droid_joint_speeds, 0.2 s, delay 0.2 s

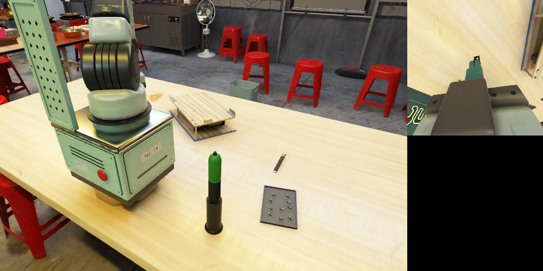R joints -36 33 5 135 -13 12 -1, 251 190 133, 0 0 -100, 81 -58 0, 0. Camera -430 -567 579, 72 46 -51, 54 -84 -1

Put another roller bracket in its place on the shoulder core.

[0.64, -0.02, 0.00, 0.06, -0.26, -0.04, -0.47, 1.00]
